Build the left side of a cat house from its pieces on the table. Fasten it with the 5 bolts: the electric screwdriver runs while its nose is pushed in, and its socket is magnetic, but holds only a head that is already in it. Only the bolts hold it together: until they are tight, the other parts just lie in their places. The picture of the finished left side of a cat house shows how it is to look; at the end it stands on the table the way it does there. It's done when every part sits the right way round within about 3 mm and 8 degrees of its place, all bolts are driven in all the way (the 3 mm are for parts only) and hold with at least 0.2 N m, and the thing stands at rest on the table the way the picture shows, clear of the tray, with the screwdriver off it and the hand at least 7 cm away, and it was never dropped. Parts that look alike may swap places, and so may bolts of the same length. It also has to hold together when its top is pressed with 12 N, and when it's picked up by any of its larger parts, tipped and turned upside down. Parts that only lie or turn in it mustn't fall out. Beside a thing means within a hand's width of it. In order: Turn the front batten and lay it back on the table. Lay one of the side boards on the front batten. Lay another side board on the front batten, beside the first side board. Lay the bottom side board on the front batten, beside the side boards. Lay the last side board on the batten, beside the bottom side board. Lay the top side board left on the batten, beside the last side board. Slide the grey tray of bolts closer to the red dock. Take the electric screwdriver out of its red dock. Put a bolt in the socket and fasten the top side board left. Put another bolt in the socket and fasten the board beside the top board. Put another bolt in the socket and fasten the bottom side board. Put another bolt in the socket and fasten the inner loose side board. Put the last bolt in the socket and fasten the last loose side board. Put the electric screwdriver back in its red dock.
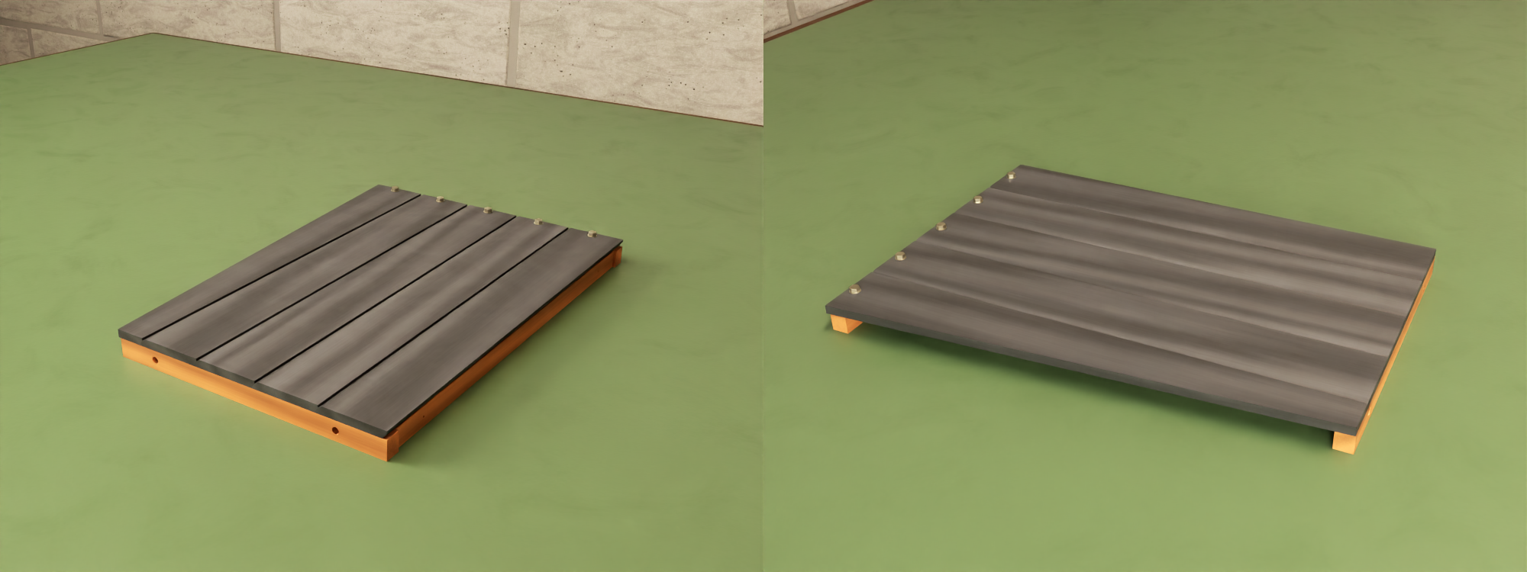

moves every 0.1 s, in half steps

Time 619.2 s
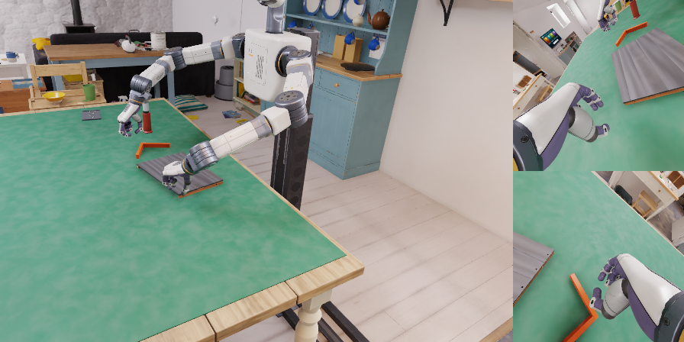C528 R371661626520598504421519441006t517532606i518563607m506543574r490540566l479539559e403595719 L441662520488598514584518449036t515479625i523428625m506427626r490460566l479461560e531592535

R436494590500506504500
R436494590500506504500
R436498588499506506500
R434500587499506506500
R434500589499506506500e511488546
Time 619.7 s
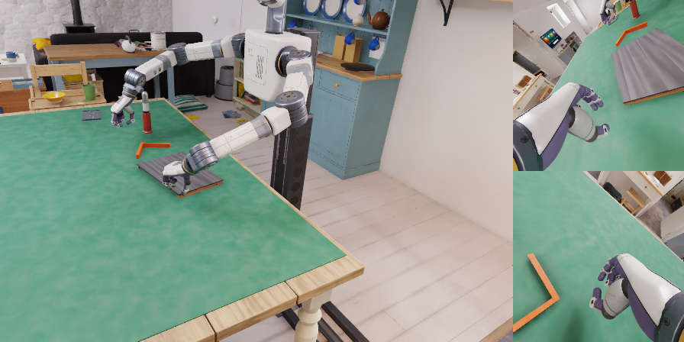C528 R355661648516599503418515445006t517532606i518563607m506543574r490540566l479539559e404592734 L441662520488598514584518449036t515479625i523428625m506427626r490460566l479461560e532592535

R433498591499506506500
R436498590499506506500
R439500587499506506500
R439502587499506506500
R436504588499508506500
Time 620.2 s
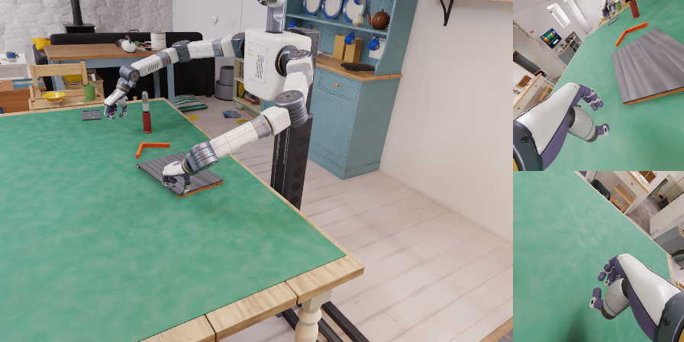C528 R340660669511599501415511449006t517532606i518563607m506543574r490540566l479539559e408591743 L441662520488598514584518449036t515479625i523428625m506427626r490460566l479461560e531592535

R435508585499508506500 L500500500
R436514584501508507500e502500510
R438522580501510509500
R439528576500510511500
R445530568500510511500
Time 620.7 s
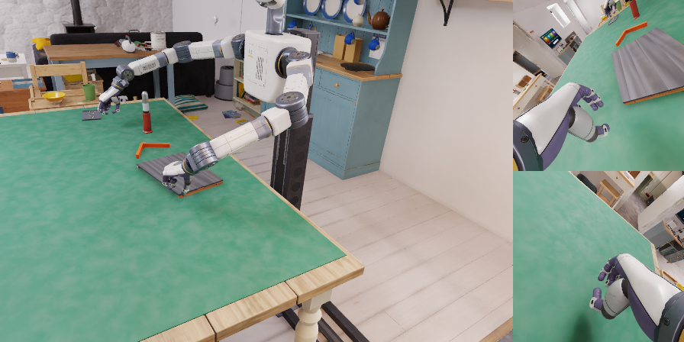C528 R324664690505600501411505455006t517532606i518563607m506543574r490540566l479539559e408592745 L441662520488598514584518449036t515479625i523428625m506427626r490460566l479461560e532593534

R452532558499508508500
R461526544499508506500
R471518531499506506500
R485508515
hold
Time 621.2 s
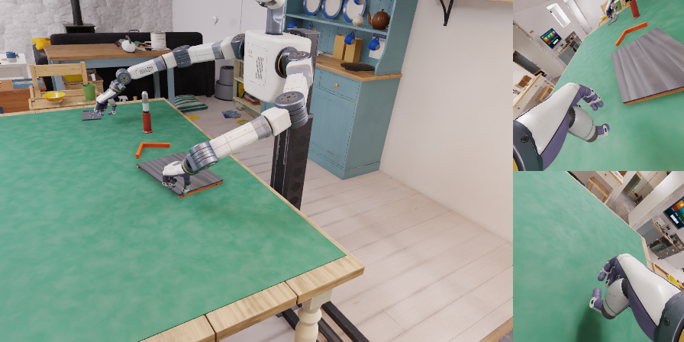C528 R313670702499600500408499461006t517532606i518563607m506543574r490540566l479539559e408597742 L441662520488598514584518449036t515479625i523428625m506427626r490460566l479461560e532593534

R499500502
hold
hold
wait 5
B500496500
B500486499
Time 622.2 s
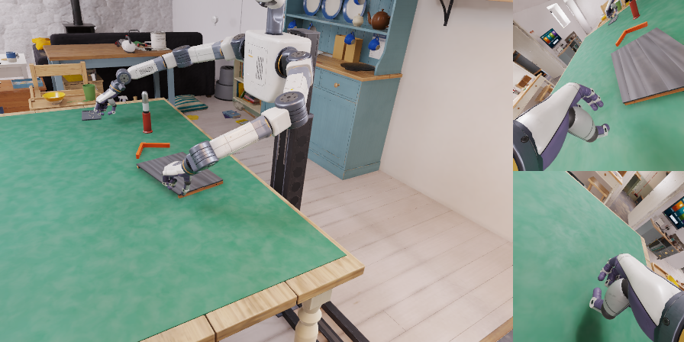C528 R313670702499600500408499461006t517532606i518563607m506543574r490540566l479539559e408597742 L441662520488598514584518449036t515479625i523428625m506427626r490460566l479461560e532593535

B500472499
B499459499
B499447498
B500441498
B500438498
